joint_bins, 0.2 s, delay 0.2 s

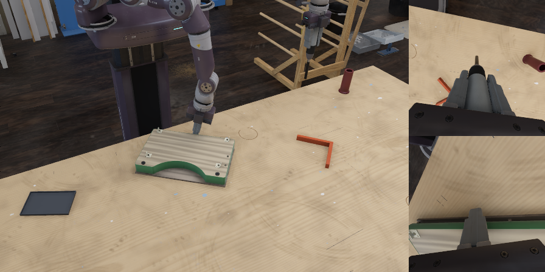R joints -43 82 6 83 -9 22 91, 327 46 36, -11 -18 -98, 62 76 -21, 0. L joints 54 36 23 82 0 38 -54, 319 552 284, 0 0 -100, 0 100 0, 32. Torso joints 857. Base. Camera 1332 -429 899, -70 36 -62, 46 89 -1

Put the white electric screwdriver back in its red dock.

123 121 129 134 129 127 131 0 129 128 128 128 128 128 127 59 128 128 128 128
